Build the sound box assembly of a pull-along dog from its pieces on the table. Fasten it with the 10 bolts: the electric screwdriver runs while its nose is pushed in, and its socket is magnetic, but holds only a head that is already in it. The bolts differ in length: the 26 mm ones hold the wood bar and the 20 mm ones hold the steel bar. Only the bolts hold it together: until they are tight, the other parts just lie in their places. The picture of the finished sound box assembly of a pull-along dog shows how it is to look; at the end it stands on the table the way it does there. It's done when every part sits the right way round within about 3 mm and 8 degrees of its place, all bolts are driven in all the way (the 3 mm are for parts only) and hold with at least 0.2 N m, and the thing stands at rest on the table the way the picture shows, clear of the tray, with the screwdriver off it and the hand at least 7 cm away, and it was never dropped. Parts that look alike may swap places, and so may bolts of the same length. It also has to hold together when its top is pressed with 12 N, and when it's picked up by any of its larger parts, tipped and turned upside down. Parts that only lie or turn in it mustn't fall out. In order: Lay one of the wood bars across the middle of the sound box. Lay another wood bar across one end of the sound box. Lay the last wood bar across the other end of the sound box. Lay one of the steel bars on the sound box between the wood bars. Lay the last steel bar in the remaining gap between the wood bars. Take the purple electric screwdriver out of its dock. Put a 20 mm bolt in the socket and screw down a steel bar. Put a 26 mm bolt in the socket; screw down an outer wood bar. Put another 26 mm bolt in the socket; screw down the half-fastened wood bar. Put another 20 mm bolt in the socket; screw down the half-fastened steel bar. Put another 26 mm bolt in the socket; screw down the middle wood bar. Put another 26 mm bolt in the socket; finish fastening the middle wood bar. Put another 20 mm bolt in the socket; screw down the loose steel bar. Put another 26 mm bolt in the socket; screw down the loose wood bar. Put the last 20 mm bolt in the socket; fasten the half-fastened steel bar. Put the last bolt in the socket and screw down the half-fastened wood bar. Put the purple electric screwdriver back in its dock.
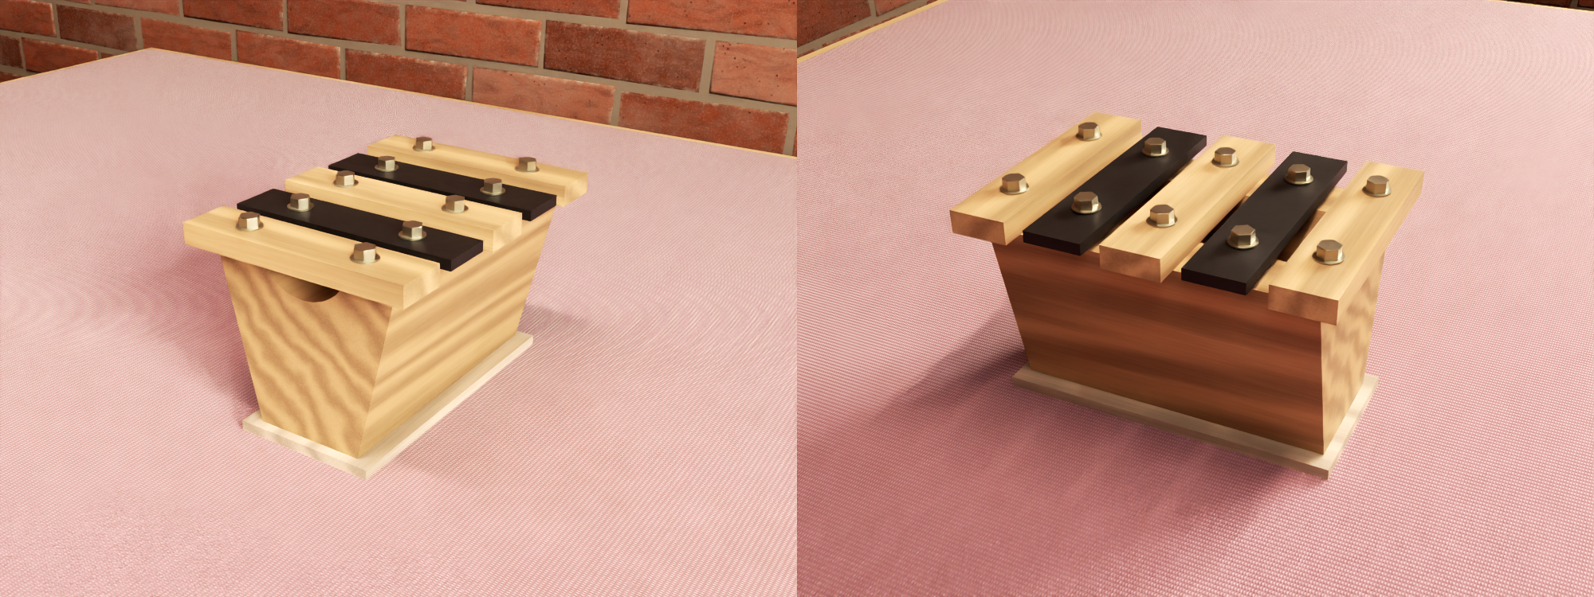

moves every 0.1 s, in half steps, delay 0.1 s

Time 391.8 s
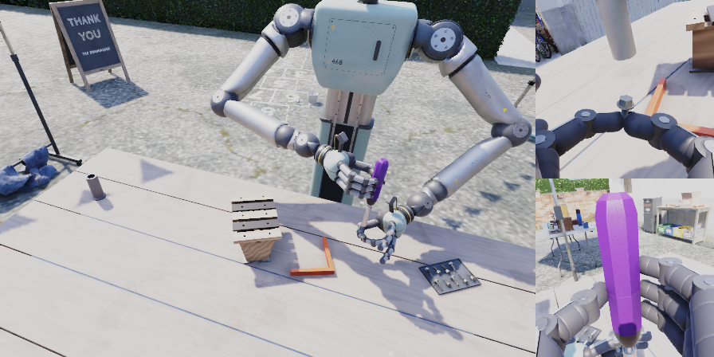C538 R572624405566502425425499434021t500479645i523518646m500518646r477518646e465618509 L574672402415514449454527585000t500508629i523423645m500492631r477422645e689613462

R504510500 L497494512520496539500
L498496510515496527500
L498496508509498516500
R500498504
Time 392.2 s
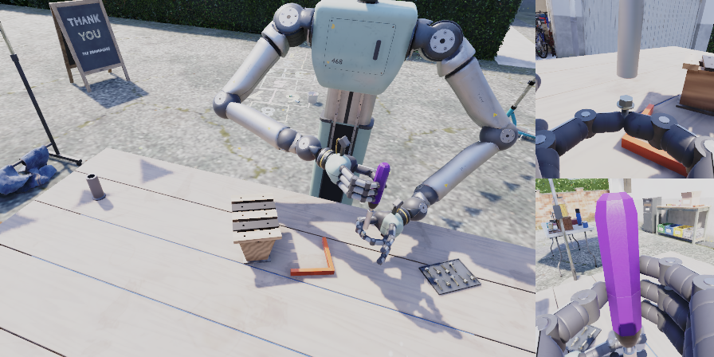C538 R573626405566502425425500434021t500479645i523518646m500518646r477518646e467619509 L574672404415500447447501585000t500508629i523423645m500492631r477422645e686620467

hold
hold
hold
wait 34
R500502504
